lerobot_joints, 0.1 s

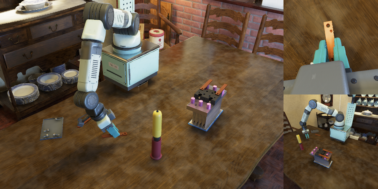R joints 62 61 0 88 28 51 -144, 302 -407 67, 20 42 -89, 88 -48 -3, 15. Camera 1024 -1010 877, -57 61 -55, 73 68 0
{"j1.pos": 61.7, "j2.pos": 61.1, "j3.pos": 0.5, "j4.pos": 88.1, "j5.pos": 28.3, "j6.pos": 51.2, "j7.pos": -144.1, "grip.pos": 16}

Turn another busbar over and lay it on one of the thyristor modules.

{"j1.pos": 54.6, "j2.pos": 55.0, "j3.pos": -3.7, "j4.pos": 94.7, "j5.pos": 25.4, "j6.pos": 45.4, "j7.pos": -138.3, "grip.pos": 0}
